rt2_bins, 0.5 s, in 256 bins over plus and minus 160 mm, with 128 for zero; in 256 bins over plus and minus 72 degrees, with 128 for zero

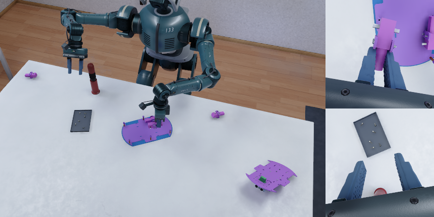R 478 -330 230, 52 7 -85, 14 -99 0, 46. L 587 146 115, 6 -5 -100, -96 -29 -4, 14. Base. Camera 1578 466 1378, -64 -19 -74, -29 96 0

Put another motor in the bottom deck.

0 128 128 128 128 128 128 149 139 82 108 103 123 155 255 128 128 128
